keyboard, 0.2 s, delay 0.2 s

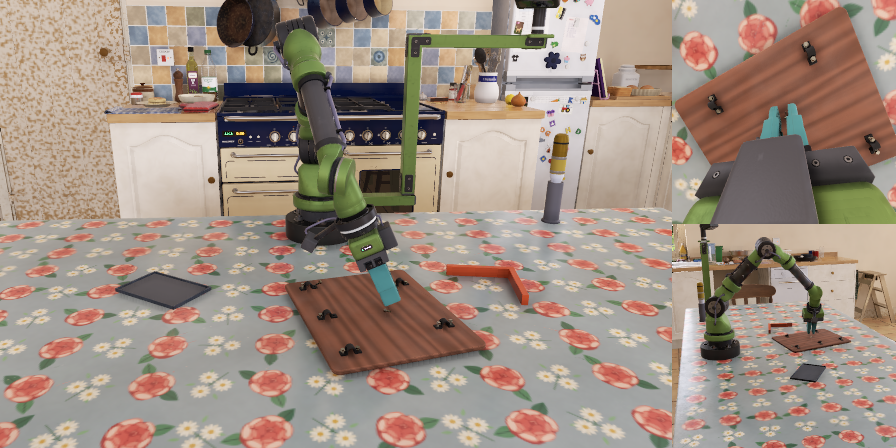R 91 389 830, 41 91 1, 2 0 -100, 13. Camera 433, 0 31 95, 100 -1 0

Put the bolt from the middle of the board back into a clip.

-
